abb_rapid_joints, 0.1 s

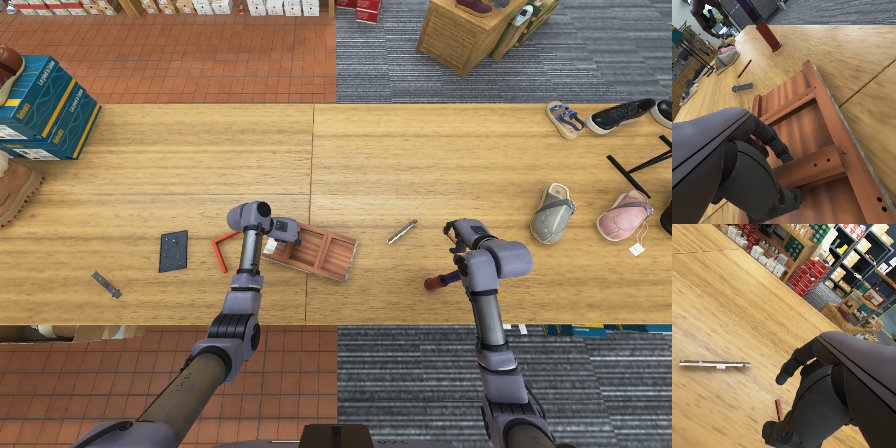R joints -8 21 117 16 -70 10, 440 -351 931, 0 1 -100, 100 0 0, 26, tips 15 18 124, 23 75 126, 5 44 74, -11 40 66, -27 38 59. L joints 19 -1 70 37 -89 -94, 479 162 797, 5 -1 -100, 5 100 0, 13, tips 15 -28 124, 22 -66 125, 5 -45 63, -12 -43 56, -28 -40 51. Torso joints 558. Base. Head 0 69. Camera 216 0 1645, 36 0 -93, 0 -100 0
T_ROB_R: MoveAbsJ [-8.1,20.7,116.7,15.7,-70.5,9.6], vmax, fine, tool0;
T_ROB_R: g_MoveTo 25.9;
T_ROB_R: Set_thumb [14.7,18.2,124.4];
T_ROB_R: Set_index [23.0,74.8,125.7];
T_ROB_R: Set_middle [5.0,43.5,74.3];
T_ROB_R: Set_ring [-11.3,40.2,66.0];
T_ROB_R: Set_little [-27.1,37.7,59.4];
T_ROB_L: MoveAbsJ [19.1,-0.7,69.9,36.5,-88.5,-94.4], vmax, fine, tool0;
T_ROB_L: g_MoveTo 12.8;
T_ROB_L: Set_thumb [14.8,-27.6,124.1];
T_ROB_L: Set_index [22.1,-65.7,125.2];
T_ROB_L: Set_middle [5.0,-45.1,62.6];
T_ROB_L: Set_ring [-11.8,-42.6,55.5];
T_ROB_L: Set_little [-27.7,-40.1,51.0];
Set_torso [557.9];
Set_base [0.0,0.0,0.0];
Set_head [0.0,68.7];

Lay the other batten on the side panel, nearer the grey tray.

T_ROB_R: g_MoveTo 25.6;
T_ROB_R: Set_thumb [14.8,19.0,124.4];
T_ROB_R: Set_index [22.4,74.8,125.7];
T_ROB_R: Set_middle [5.0,43.7,73.7];
T_ROB_R: Set_ring [-11.5,40.2,66.1];
T_ROB_L: MoveAbsJ [20.0,-0.9,68.4,35.9,-89.0,-93.9], vmax, fine, tool0;
T_ROB_L: g_MoveTo 0.0;
T_ROB_L: Set_thumb [17.6,-37.5,121.9];
T_ROB_L: Set_index [21.1,-54.7,122.1];
T_ROB_L: Set_middle [5.0,-45.1,62.5];
T_ROB_L: Set_ring [-11.6,-42.5,55.7];
T_ROB_L: Set_little [-27.4,-39.7,51.2];
Set_base [0.0,0.1,0.0];
